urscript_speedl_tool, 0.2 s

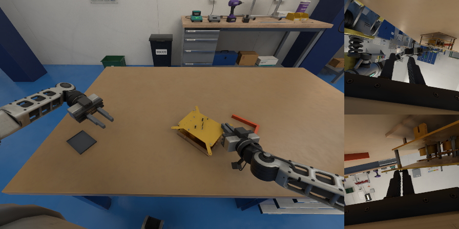R 224 418 347, -15 31 94, -99 1 -16, 6. L -249 364 325, 82 32 -47, 50 0 87, 28. Base. Head 14 45. Camera 503, 0 71 71, 100 0 0

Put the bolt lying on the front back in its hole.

speedl(in_tool([0.004, -0.007, -0.003, 0.00, 0.00, 0.00]), a=5) # right
rq_move(255) # right
speedl(in_tool([0.000, 0.000, 0.000, 0.00, 0.00, 0.00]), a=5) # left
rq_move(190) # left
set_base([0.000, 0.000, 0.00])
set_head([0.00, 0.00])
